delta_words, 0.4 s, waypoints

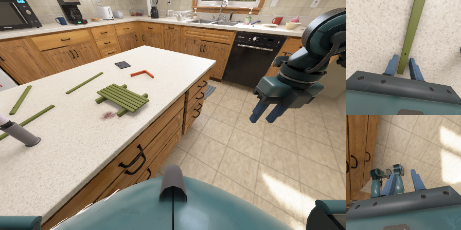R 265 247 234, -1 100 0, 100 1 0, 40. L -749 409 241, 0 100 0, 95 0 -31, 32. Base. Head 0 45. Camera 423, 0 71 71, 100 0 0

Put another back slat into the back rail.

R right 0 tipaway 0 L right 0 tipaway 0 close 32 B500500500 E499500
